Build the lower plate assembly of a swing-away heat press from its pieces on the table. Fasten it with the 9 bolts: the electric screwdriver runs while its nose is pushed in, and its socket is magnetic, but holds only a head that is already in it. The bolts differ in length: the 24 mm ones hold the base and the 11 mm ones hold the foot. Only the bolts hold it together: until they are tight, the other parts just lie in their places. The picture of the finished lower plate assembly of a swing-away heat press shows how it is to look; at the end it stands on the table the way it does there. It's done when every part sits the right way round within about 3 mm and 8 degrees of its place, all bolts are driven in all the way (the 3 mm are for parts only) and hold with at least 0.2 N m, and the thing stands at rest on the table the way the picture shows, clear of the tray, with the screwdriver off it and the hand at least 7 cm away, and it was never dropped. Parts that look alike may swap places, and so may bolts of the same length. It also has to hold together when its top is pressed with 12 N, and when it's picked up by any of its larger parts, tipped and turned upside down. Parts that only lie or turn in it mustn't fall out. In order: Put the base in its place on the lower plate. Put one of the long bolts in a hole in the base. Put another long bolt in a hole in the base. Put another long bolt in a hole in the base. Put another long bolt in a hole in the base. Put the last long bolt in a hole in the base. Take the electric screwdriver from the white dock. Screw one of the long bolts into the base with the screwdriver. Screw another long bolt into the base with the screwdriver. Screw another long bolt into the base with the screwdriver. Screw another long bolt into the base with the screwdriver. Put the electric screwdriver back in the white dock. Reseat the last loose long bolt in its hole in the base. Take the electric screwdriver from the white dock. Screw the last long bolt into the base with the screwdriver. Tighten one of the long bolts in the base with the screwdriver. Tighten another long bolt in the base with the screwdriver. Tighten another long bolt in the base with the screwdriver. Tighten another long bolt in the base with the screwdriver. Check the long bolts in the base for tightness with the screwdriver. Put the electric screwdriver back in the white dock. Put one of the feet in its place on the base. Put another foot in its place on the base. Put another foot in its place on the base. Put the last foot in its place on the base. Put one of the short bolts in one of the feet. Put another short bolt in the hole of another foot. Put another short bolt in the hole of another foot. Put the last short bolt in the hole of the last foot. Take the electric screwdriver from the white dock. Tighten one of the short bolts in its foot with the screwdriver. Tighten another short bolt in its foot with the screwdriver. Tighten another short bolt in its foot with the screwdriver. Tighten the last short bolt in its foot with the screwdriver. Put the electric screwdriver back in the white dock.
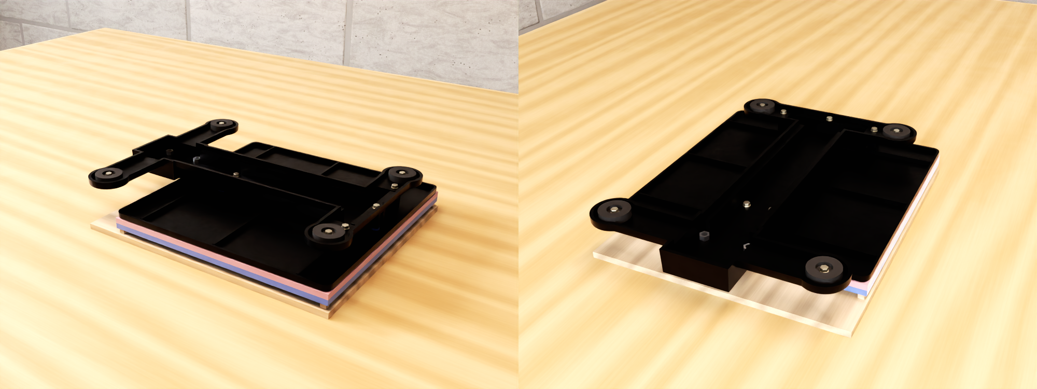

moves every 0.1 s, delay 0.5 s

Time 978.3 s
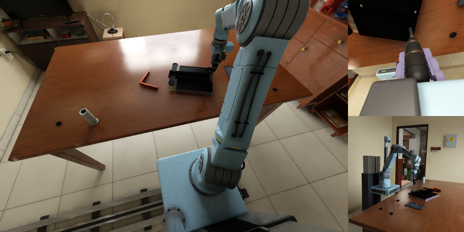C557 R553610404500600501597500523033e548530327

hold
hold
hold
hold
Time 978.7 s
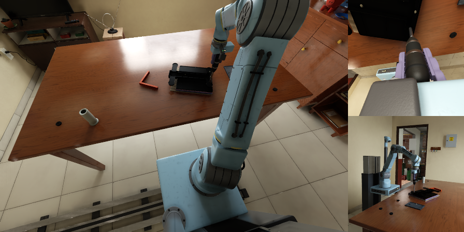C557 R553610404500600501597500523033e548530327

hold
hold
hold
hold
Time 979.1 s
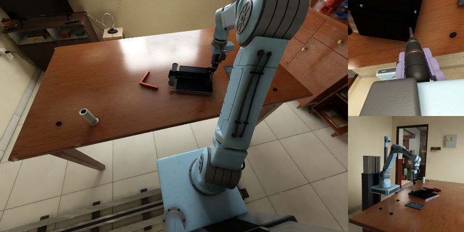C557 R553610404500600501597500523033e547530327

hold
hold
hold
hold
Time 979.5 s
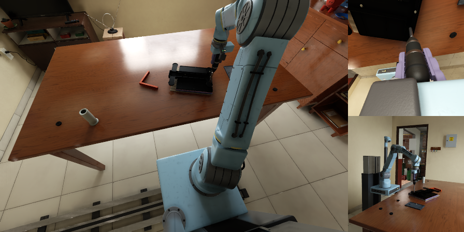C557 R553610404500600501597500523033e548530327

hold
R500503500
hold
hold
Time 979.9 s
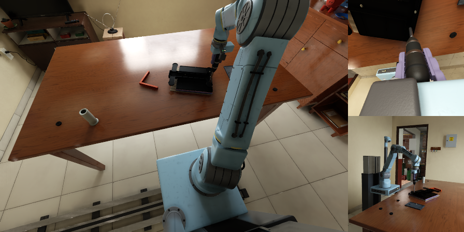C557 R553610404500600501597500523033e548530327

hold
hold
hold
hold
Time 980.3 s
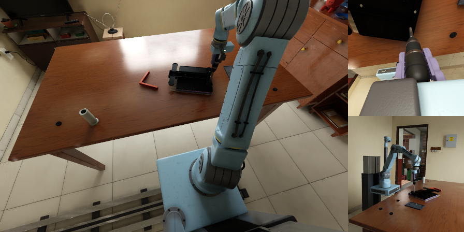C557 R553610404500600501597500523033e547530327

hold
hold
hold
hold
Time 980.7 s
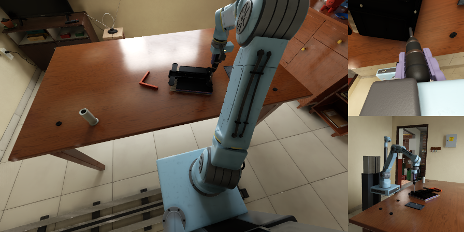C557 R553610404500600501597500523033e547530327

hold
hold
hold
hold
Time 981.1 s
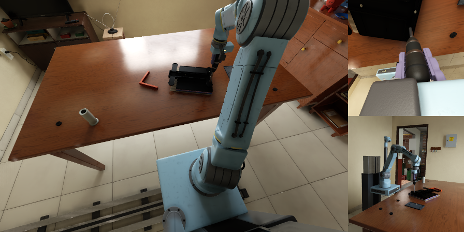C557 R553610404500600501597500523033e547530327

hold
hold
hold
hold
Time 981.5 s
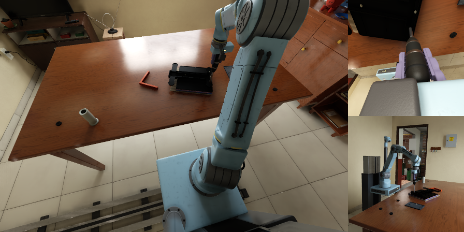C557 R553610404500600501597500523033e547530327

hold
hold
hold
hold
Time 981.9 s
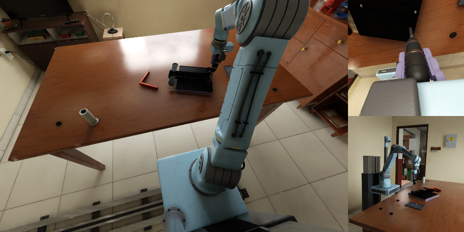C557 R553610404500600501597500523033e547530327

hold
hold
hold
hold
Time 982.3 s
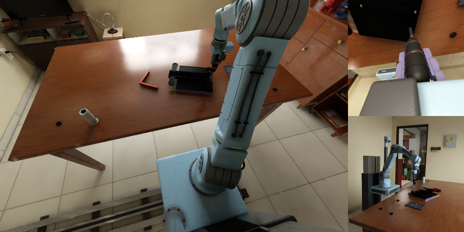C557 R553610404500600501597500523033e547530327

hold
hold
hold
hold
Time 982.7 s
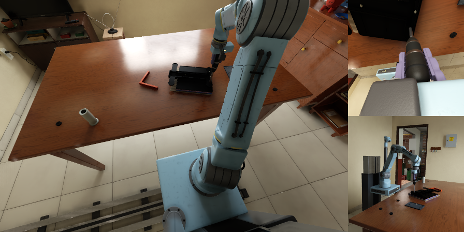C558 R553610404500600501597500523033e547530327

hold
hold
hold
hold
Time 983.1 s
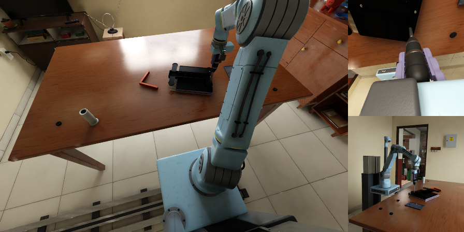C557 R553610404500600501597500523033e547530327

hold
hold
hold
hold
